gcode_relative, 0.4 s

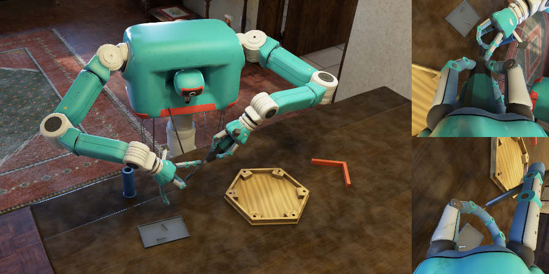R 432 -99 96, 0 71 -71, 97 16 16, 0, tips 0 -4 111, 90 0 114, 0 4 111, -84 0 117. L 428 14 211, 1 -70 -71, 8 -71 70, 26, tips 0 20 121, 19 0 122, 0 -20 122, -20 0 122. Base. Camera 1527 -386 1104, -77 25 -58, 28 96 4

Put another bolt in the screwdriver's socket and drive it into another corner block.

T2 G91 G1 X-1.1 Y-0.3 Z-0.9 A3.8 B-20.4 C-21.6 S11.3
